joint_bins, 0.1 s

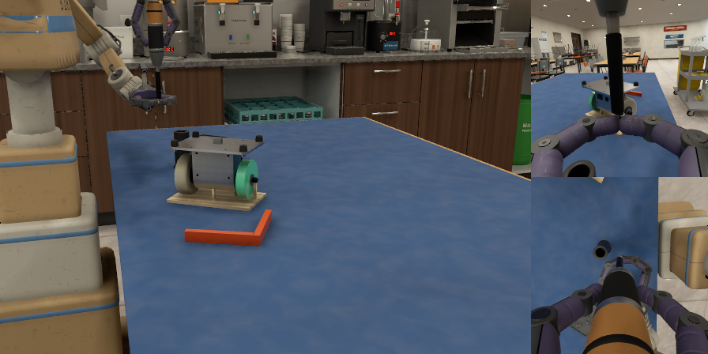R joints 128 2 -102 107 -68 32 25, 302 -54 1079, 0 0 -100, -99 12 0, 30, tips 0 -24 146, 0 23 146. L joints 39 31 -95 98 12 17 130, 301 -60 928, 17 -99 0, -99 -17 0, 0, tips 0 7 129, 0 -6 130. Torso joints 536. Base. Camera 155 -1482 1139, 27 92 -27, 96 -28 0

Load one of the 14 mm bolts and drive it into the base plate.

128 128 129 129 128 128 129 31 128 128 128 128 128 128 128 128 128 128 128 128 128 0 128 128 128 128 128 128 128 128 128 128
